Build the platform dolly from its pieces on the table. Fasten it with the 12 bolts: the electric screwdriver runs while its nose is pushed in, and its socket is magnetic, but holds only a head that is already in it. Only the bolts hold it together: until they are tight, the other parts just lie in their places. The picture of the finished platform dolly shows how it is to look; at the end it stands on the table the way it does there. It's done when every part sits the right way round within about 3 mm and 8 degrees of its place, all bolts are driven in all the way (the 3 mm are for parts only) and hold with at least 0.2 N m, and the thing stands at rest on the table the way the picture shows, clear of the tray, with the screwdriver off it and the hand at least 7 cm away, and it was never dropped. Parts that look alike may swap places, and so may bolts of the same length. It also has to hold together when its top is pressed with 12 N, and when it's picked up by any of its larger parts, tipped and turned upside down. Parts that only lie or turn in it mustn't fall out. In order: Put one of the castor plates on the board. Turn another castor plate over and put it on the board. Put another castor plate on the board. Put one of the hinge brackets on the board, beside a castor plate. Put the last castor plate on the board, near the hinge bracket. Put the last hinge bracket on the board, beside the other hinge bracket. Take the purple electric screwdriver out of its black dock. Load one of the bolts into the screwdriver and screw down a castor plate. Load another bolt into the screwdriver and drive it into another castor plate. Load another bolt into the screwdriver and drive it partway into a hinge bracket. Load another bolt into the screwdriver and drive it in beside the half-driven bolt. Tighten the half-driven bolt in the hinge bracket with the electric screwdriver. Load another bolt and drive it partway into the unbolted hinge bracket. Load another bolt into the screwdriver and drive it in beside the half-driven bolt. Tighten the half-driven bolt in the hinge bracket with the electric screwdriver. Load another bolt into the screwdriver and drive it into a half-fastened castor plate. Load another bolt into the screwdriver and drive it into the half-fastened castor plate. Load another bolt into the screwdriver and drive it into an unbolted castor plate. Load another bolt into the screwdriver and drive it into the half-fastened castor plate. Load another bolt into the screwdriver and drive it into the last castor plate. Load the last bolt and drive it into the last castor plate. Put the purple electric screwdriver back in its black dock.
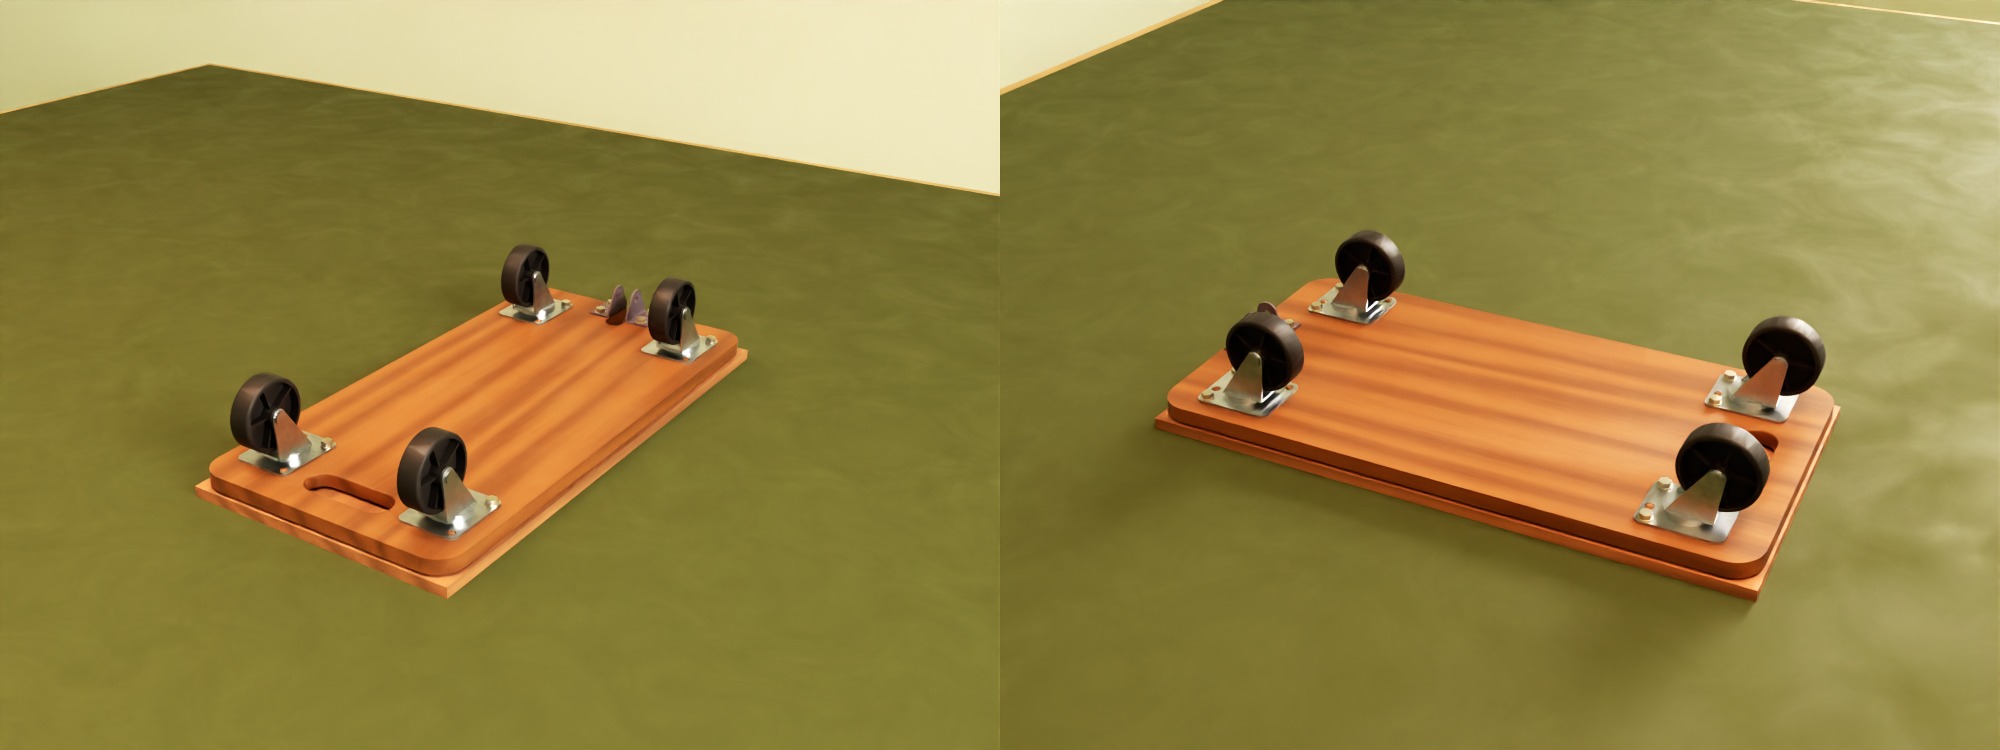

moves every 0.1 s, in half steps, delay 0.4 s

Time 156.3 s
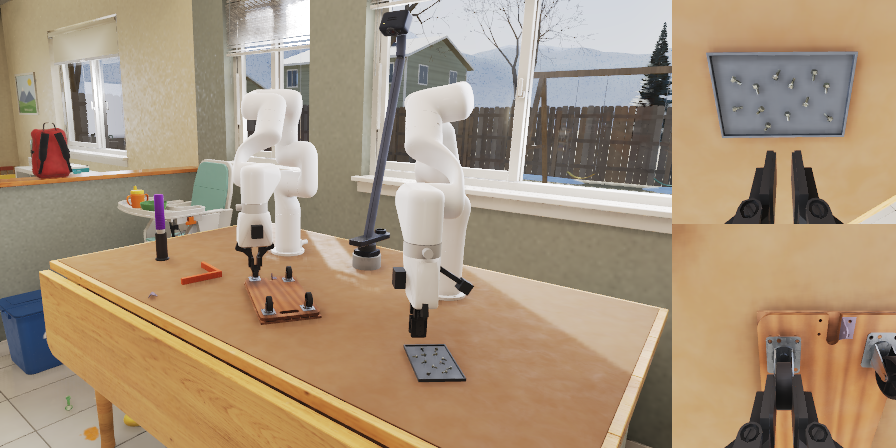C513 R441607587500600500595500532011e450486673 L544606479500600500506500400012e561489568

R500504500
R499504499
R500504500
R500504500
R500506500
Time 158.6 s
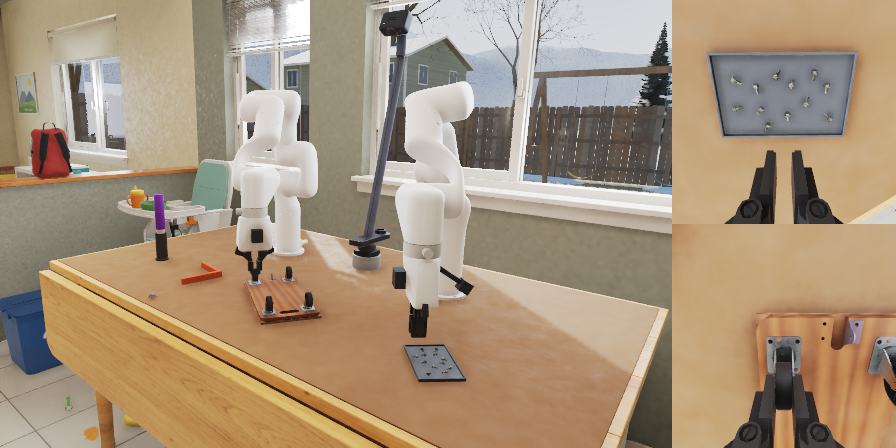C513 R441610587499600500595501532021e449486671 L544606479500600500506500400012e561489568

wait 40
R500498500
R500484500
R499464499500500500513
R490450493500496500500
R476450494500490500500
R448468488501480499500
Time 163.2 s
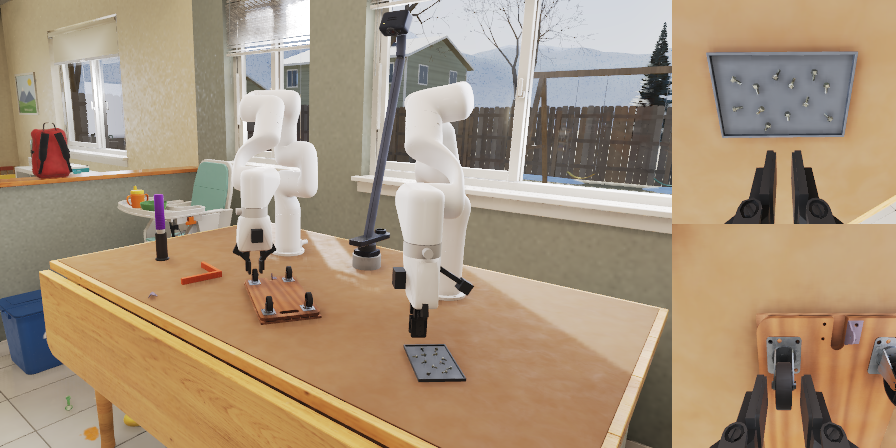C513 R441609587499600500595501532027e450486672 L544606479500600500506500400012e561489568

R421492480501468499500
R405510476501464499500
R399510471500460500500
R401508469500460500500
R398508467499458501500
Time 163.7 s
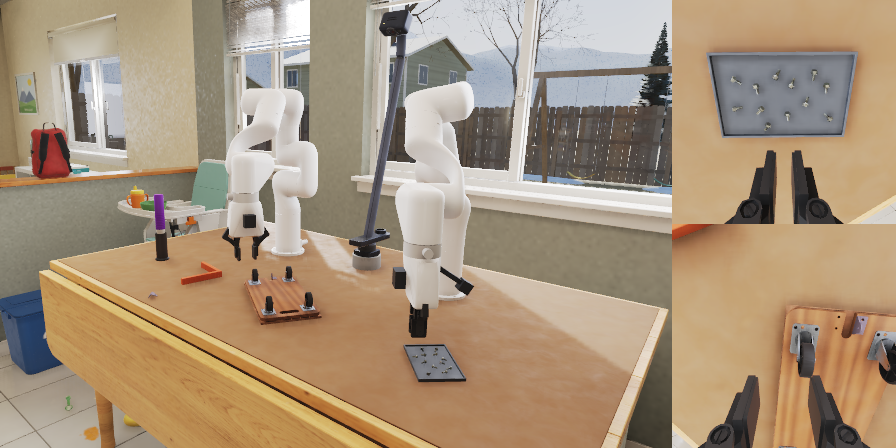C513 R430599584500600500589500546040e450486674 L544606479500600500506500400012e561489568

R398506470499460501500
R402506474500460500500
R397504471500460500500
R402508471500460500500
R408510470499462501500
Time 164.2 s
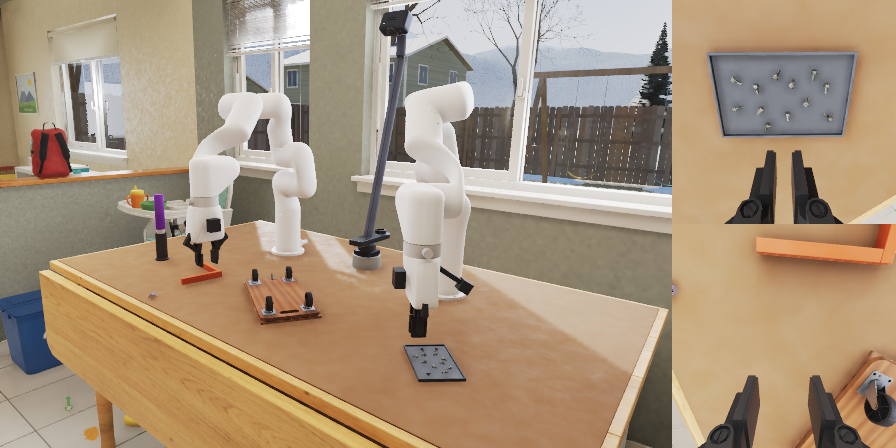C513 R403602576500600500565500576040e437491663 L544606479500600500506500400012e561489568

R412512475499466501500
R435508479500472500500
R457506485500482500500
R478502491499490501500
hold
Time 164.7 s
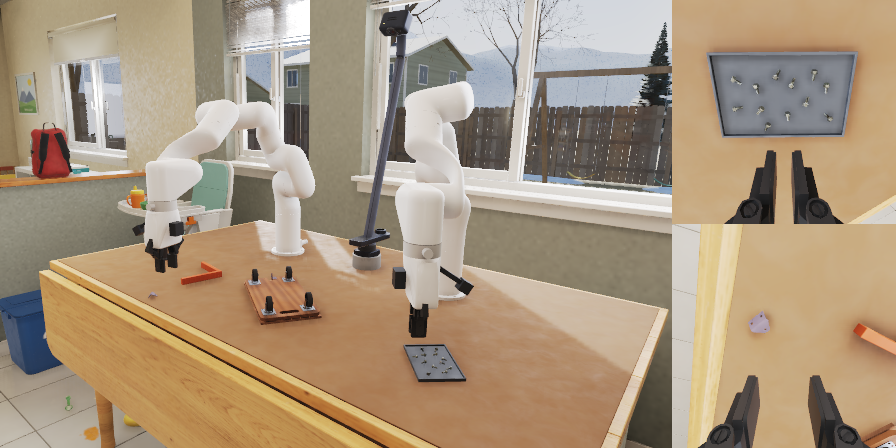C513 R377604568500600500534500594040e424500654 L544606479500600500506500400012e561489568

hold
hold
hold
hold
hold
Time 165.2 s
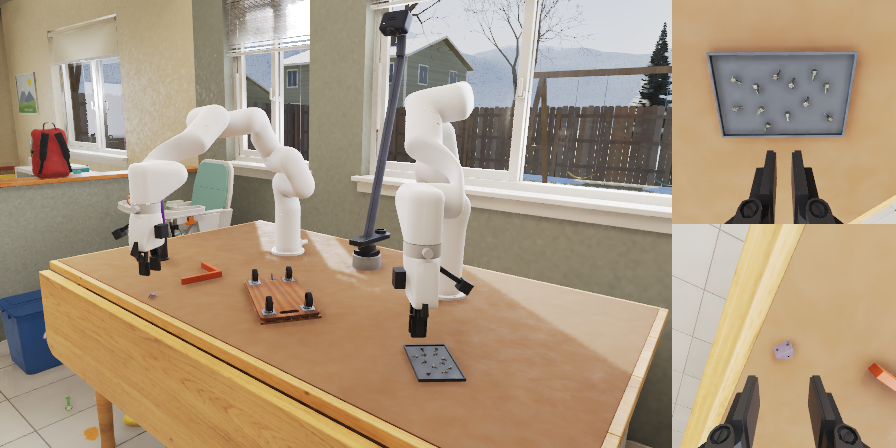C513 R371605566500600499525500597040e420504652 L544606479500600500506500400012e561489568

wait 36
R500500500500498500495
R499500501500488500500
R497502500501476499500
R497504500501460499500
R501504499500444497500e482508508
R500502500500438497500
R497504503500434497500
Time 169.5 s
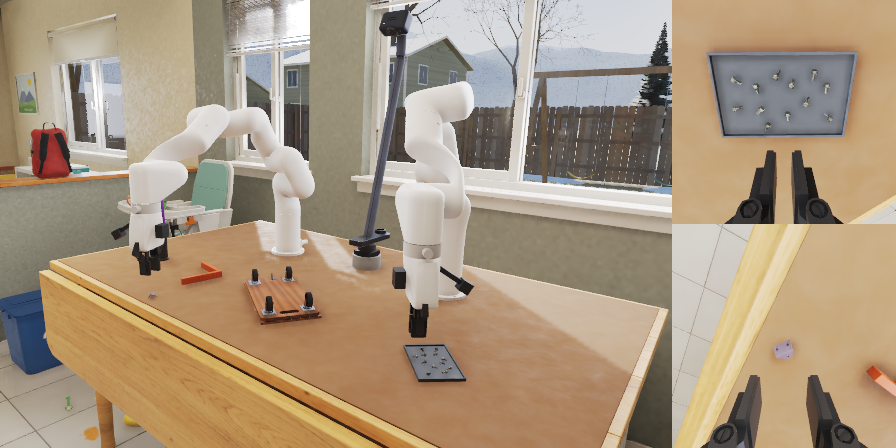C513 R370605566500600500516500599035e420504652 L544606479500600500506500400012e561489568

R500504500500434497500
R499504499501434499500
R500504500503436497500
R501502501503434497500
R499504501501434499500
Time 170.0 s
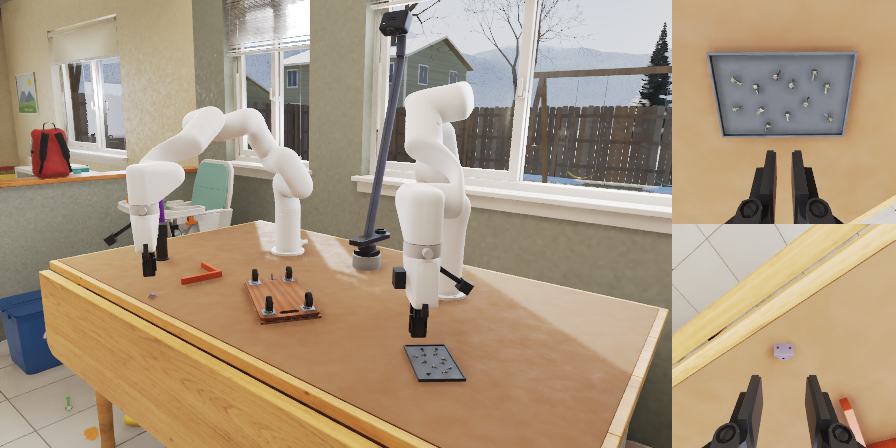C513 R370606567502600501459500591035e416506654 L544606479500600500506500400012e561489568

R500506500501434499500
R497504500501436499500
R499502499501436499500
R500504500503434500500
R500504500503434500500e486510504
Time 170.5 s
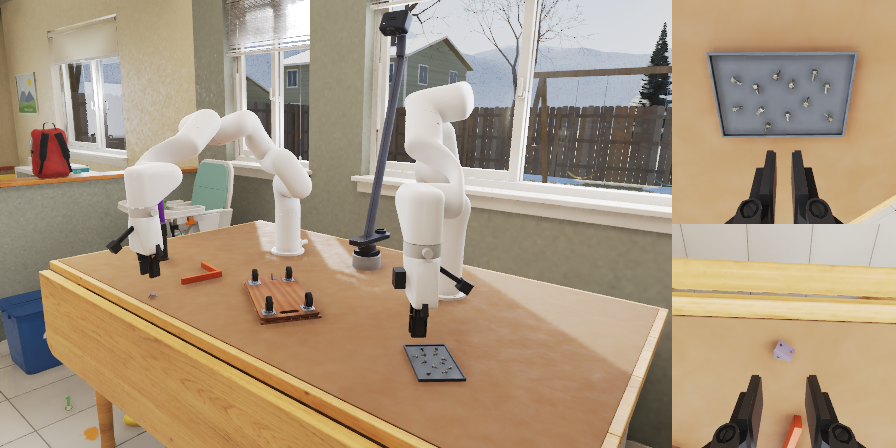C513 R370607567503600504413500550035e412508654 L544606479500600500506500400012e561489568

R499502499503434500500
R499504501503434500500
R500504500503436500500
R499504501503436503500
R497504500503434503500
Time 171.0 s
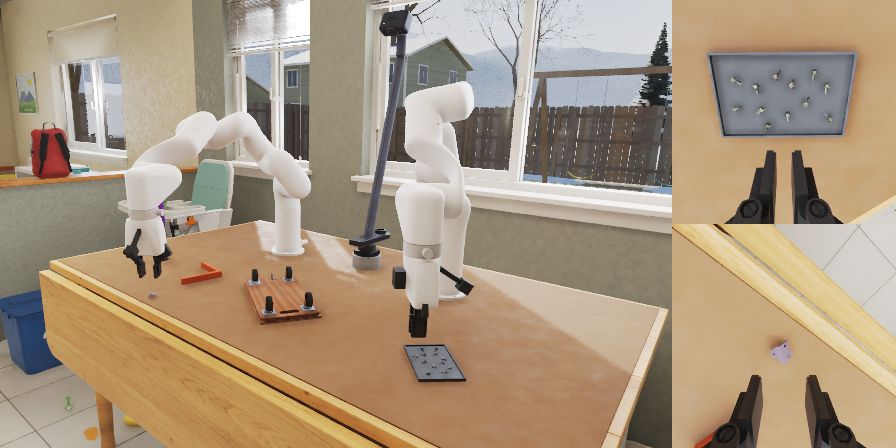C513 R370608567500600507401500489035e409510655 L544606479500600500506500400012e561489568

R499504499501434501500
R499504499501434501500
R499504499501436501500
R501504499501434501500
R500504500500436503500e488502516
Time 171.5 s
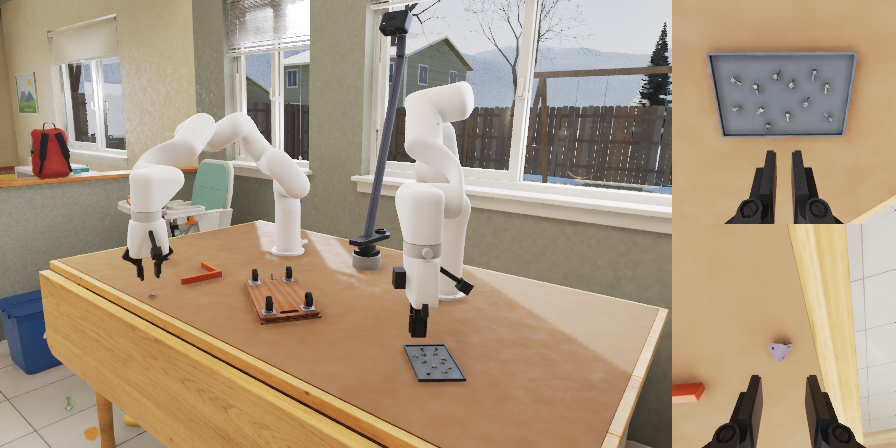C513 R370609567494600507426500433035e408511656 L544606479500600500506500400012e561489568

R499504499500436503500
R499504499500436503500
R499506499500438503500
R497506500500446503500
R501504499500458500500
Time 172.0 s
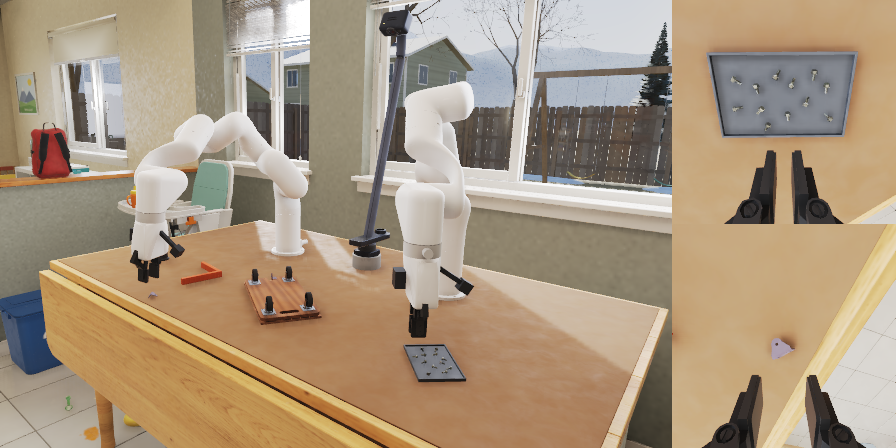C513 R369610566488599502478500402035e405511660 L544606479500600500506500400012e561489568

R501502499500474500500
R500500500500488500500
R501500501500496500500
hold
hold
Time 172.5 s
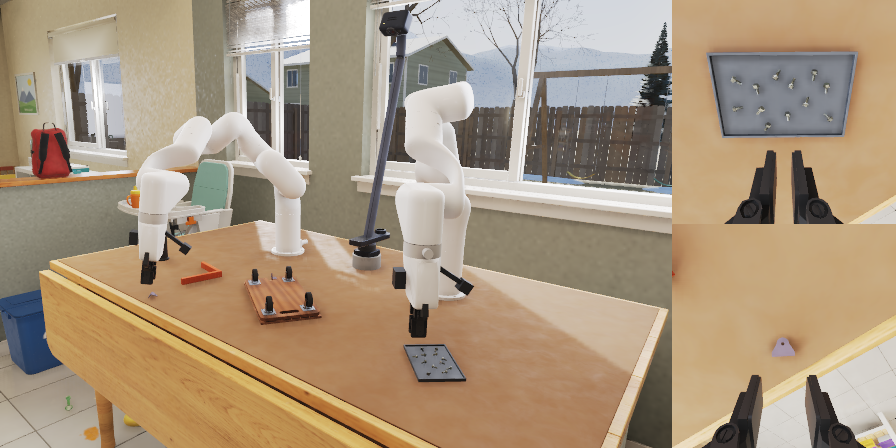C513 R369611566487599497523500403035e403511663 L544606479500600500506500400012e561489568

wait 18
R504506501
R516518503
R523530505
R519530503
R510526504
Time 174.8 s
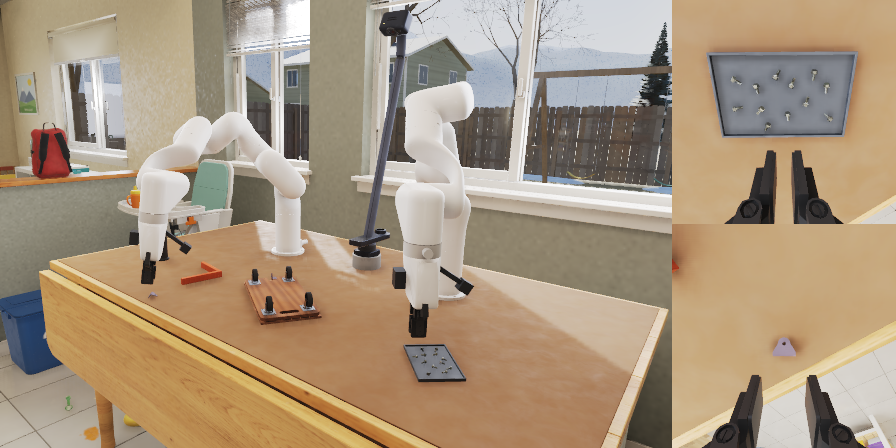C513 R369611566487599497525500403035e403511663 L544606479500600500506500400012e561489568

R504522501
R503520500
R500516500
R497510500
R500506500
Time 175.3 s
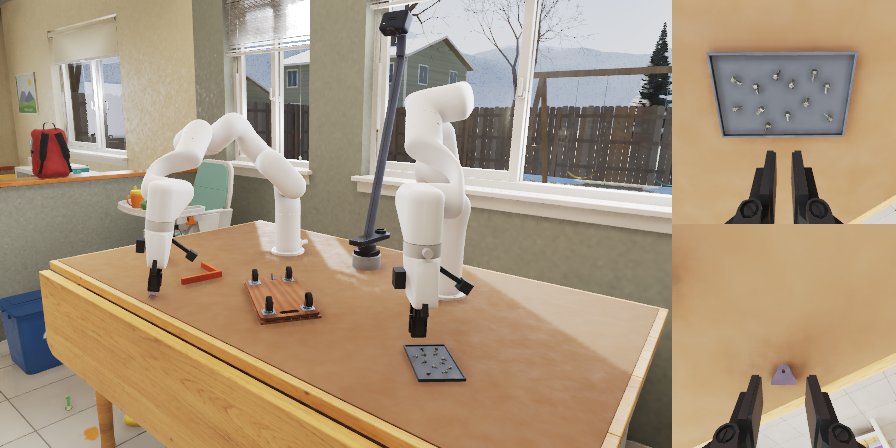C513 R373618567487599497525500403035e403512662 L544606479500600500506500400012e561489568

R500504500
R501504501
hold
hold
hold
